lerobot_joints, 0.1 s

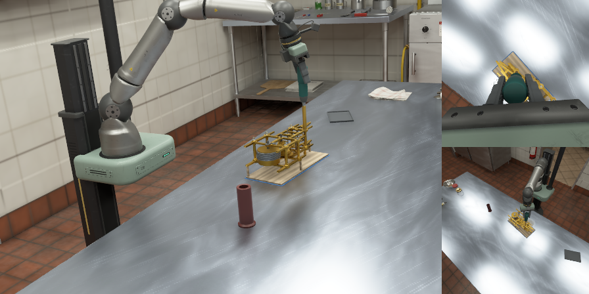R joints -30 33 -17 67 18 67 147, 643 249 1046, 20 20 -96, 70 -71 0, 35. Torso joints 430. Base. Camera 1365 -1414 1443, -51 80 -32, 85 51 -9
{"j1.pos": -30.3, "j2.pos": 33.0, "j3.pos": -17.1, "j4.pos": 67.3, "j5.pos": 18.1, "j6.pos": 67.3, "j7.pos": 147.2, "grip.pos": 31, "t1.pos": 430.2, "forward.pos": 0.0, "left.pos": 0.0, "turn_left.pos": 0.0}

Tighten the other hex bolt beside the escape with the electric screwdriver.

{"j1.pos": -30.5, "j2.pos": 32.4, "j3.pos": -17.4, "j4.pos": 66.2, "j5.pos": 17.6, "j6.pos": 68.9, "j7.pos": 147.8, "grip.pos": 22, "t1.pos": 430.3, "forward.pos": 0.0, "left.pos": 0.0, "turn_left.pos": 0.0}
